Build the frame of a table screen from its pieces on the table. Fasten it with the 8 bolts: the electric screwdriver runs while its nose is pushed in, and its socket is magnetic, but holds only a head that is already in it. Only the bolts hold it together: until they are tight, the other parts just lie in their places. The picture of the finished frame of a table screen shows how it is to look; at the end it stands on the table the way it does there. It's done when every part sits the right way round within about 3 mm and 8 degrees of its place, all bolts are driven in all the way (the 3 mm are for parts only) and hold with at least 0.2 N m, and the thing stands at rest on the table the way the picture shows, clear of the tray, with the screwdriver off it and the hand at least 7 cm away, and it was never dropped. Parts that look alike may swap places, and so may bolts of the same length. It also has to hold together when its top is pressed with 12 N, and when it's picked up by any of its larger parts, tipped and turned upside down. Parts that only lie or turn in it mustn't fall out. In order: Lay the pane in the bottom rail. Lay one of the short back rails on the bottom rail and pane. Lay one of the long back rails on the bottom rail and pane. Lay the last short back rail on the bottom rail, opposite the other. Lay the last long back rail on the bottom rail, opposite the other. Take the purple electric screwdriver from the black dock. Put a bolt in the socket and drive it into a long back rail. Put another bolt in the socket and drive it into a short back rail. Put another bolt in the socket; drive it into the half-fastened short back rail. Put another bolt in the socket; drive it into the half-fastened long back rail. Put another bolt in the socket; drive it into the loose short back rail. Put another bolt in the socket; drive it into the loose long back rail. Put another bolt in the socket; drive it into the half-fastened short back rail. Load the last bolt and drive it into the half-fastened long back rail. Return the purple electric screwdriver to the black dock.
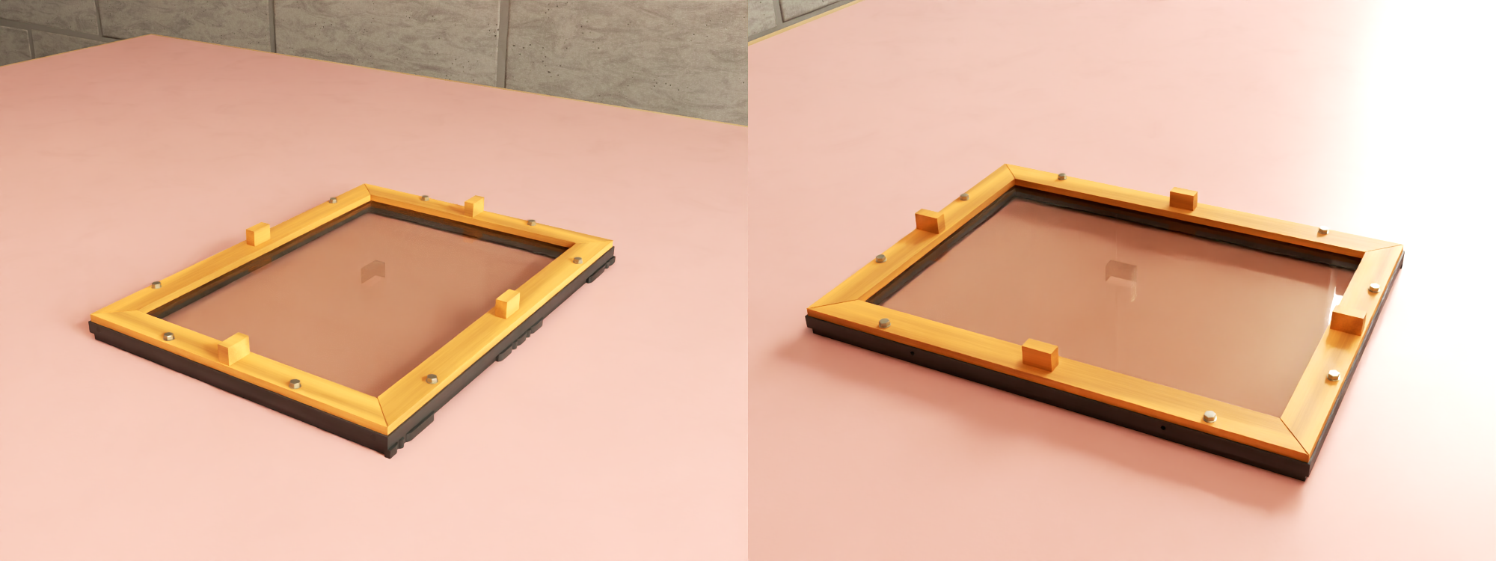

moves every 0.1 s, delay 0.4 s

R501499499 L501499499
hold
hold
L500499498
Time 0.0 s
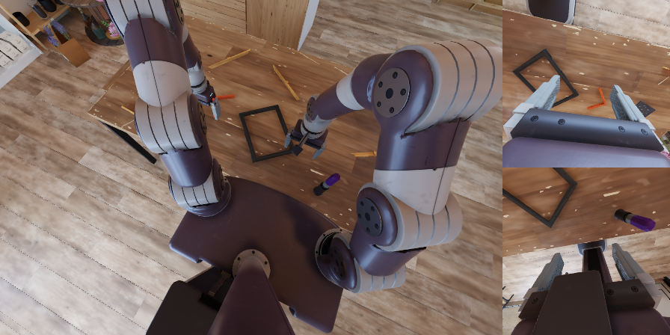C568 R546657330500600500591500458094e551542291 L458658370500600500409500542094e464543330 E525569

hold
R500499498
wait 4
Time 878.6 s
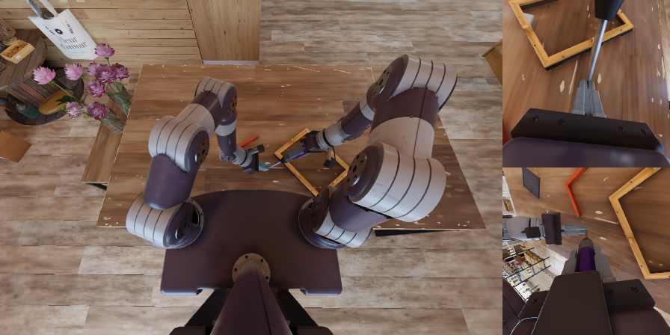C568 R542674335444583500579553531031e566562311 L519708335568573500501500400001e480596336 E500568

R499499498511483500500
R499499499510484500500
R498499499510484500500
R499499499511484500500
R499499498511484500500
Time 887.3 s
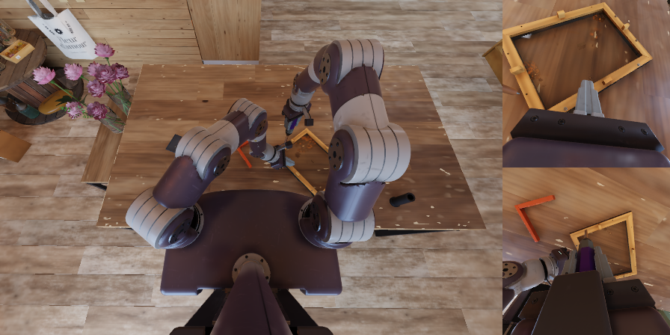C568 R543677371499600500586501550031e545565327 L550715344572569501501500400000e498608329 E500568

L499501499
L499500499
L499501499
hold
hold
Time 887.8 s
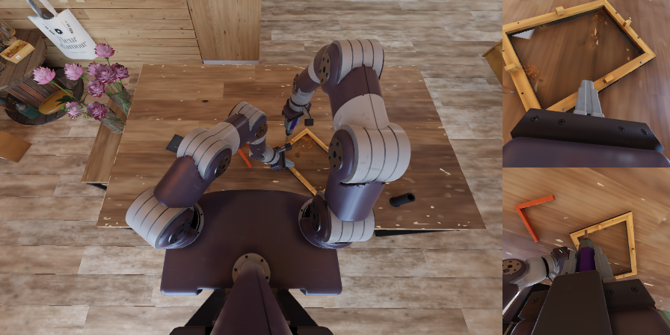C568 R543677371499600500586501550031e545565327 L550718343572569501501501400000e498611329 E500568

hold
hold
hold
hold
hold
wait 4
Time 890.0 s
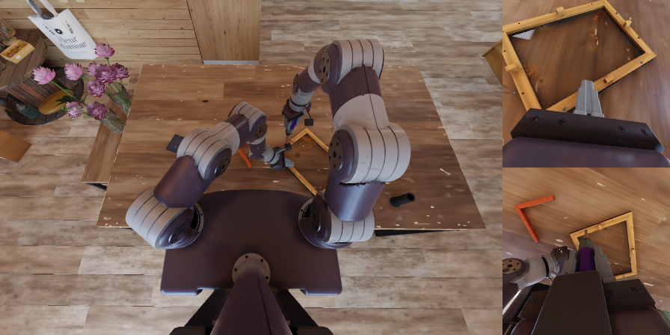C568 R543677371499600500586501550031e545565327 L550718343573569501501501400000e498611329 E500568

hold
hold
hold
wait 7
R500500499
R500503498
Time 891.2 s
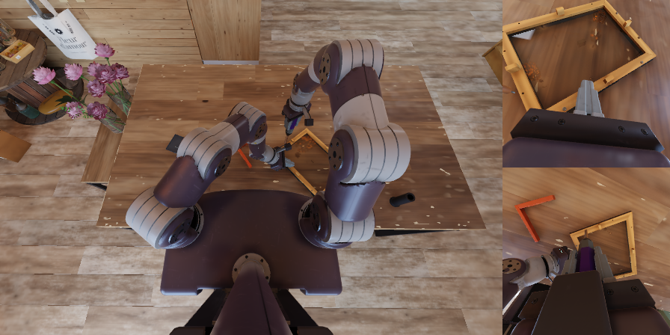C568 R543677371499600500586501550031e545565327 L550718343573569501501501400000e498611329 E500568

R500505497
R500506497
R501505498
R500503499
R499502499
R499501499
hold
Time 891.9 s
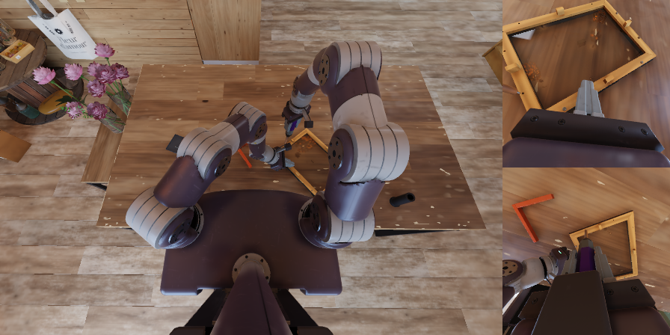C568 R543679371499600500586501550031e546567328 L550718343573569501501501400000e498611329 E500568

hold
hold
hold
hold
hold
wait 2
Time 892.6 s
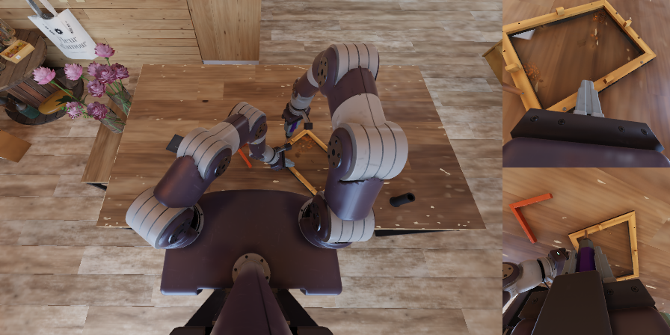C568 R543681371499600500586501550031e546568328 L550718343573569502501501400000e498611329 E500568

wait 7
R499499499
R499501499
R499502499
R499502499
R499502499
R499503499
hold
hold
R500502499
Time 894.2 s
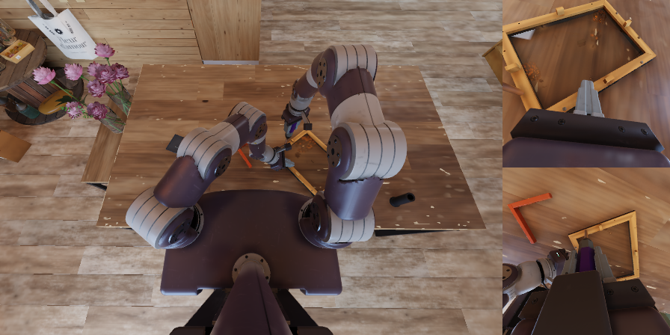C568 R543683371499600500586501550031e546569329 L550718343573569502501501400000e498611329 E500568

R500503499
hold
R499502499
hold
hold
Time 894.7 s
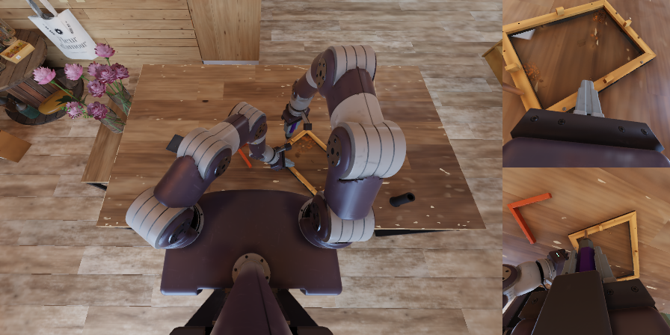C568 R544683371499600500586501550031e546570329 L550718344573569502501501400000e498611329 E500568

hold
R499503499
hold
hold
hold
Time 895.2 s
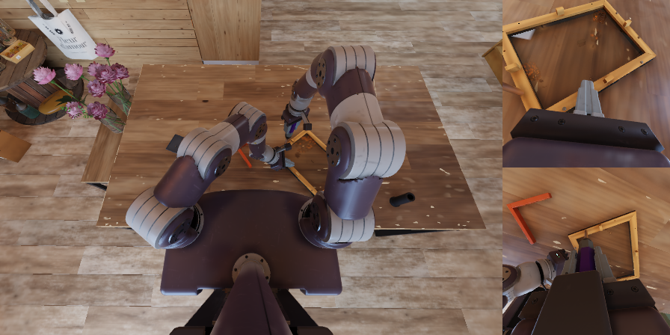C568 R543683371499600500586501550031e546570330 L550718344573569502501501400000e498611329 E500568

hold
hold
hold
R500502499
hold
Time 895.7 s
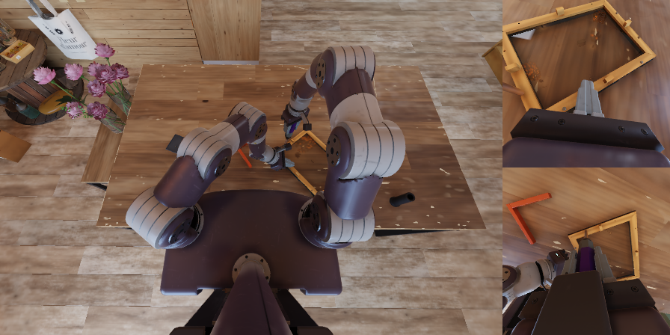C568 R543684371499600500586501550031e546570330 L550718344573569502501501400000e498611329 E500568

R499503499
hold
R499502499
hold
hold
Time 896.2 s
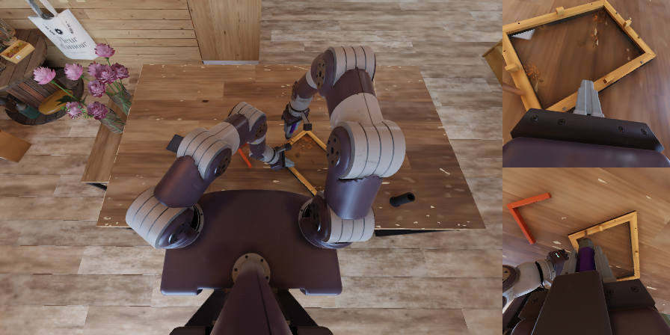C568 R543684371499600500586501550031e546570330 L550718344573569502501501400000e498611329 E500568

hold
hold
R500502499
R500503499
hold
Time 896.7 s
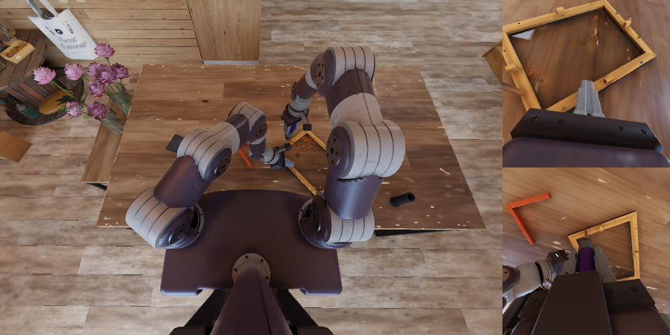C568 R543684371499600500586501550031e546570330 L550718344573569502501501400000e498611329 E500568

R499502499
hold
hold
hold
hold
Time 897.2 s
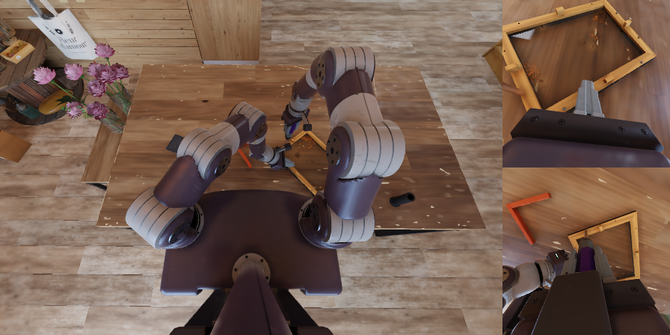C568 R544684371499600500586501550031e546571330 L550718344573569502501501400000e498611329 E500568

R499502499
R499503499
hold
R500502499
hold
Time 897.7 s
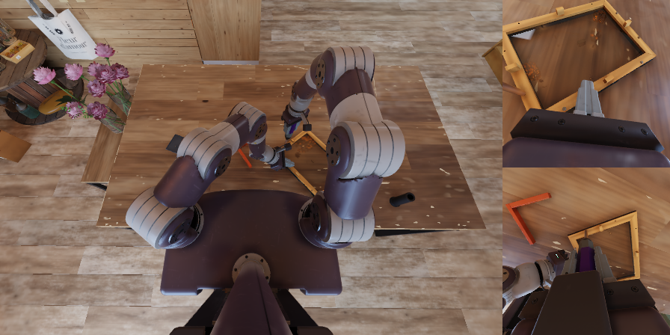C568 R543684371499600500586501551031e546571330 L550718344573569502501501400000e498611329 E500568

hold
hold
hold
hold
R499503499
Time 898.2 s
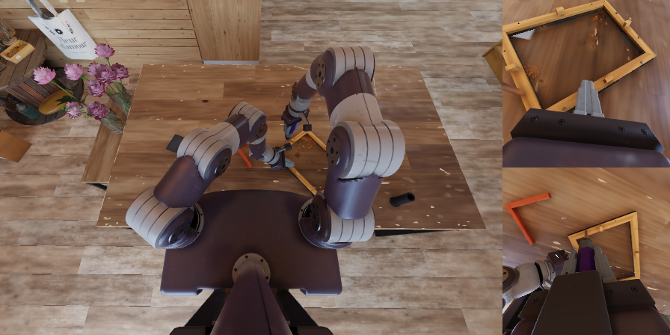C568 R543684371499600500586501551031e546571330 L550718344573569502501501400000e498611329 E500568

hold
hold
R500502499
hold
hold
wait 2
